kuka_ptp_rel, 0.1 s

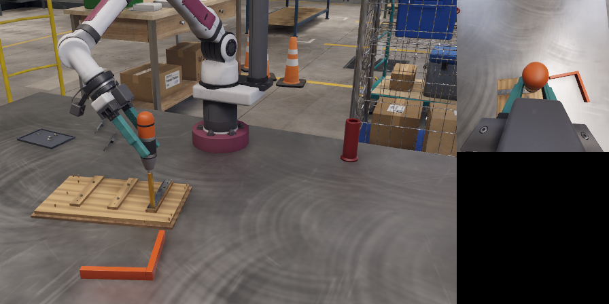R joints 13 41 85 13 86 -152, 435 47 925, -7 61 -79, 99 12 0, 34. Camera 1176 582 1318, -82 -39 -41, -42 91 -1

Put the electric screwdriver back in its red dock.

GRIP(0.0)
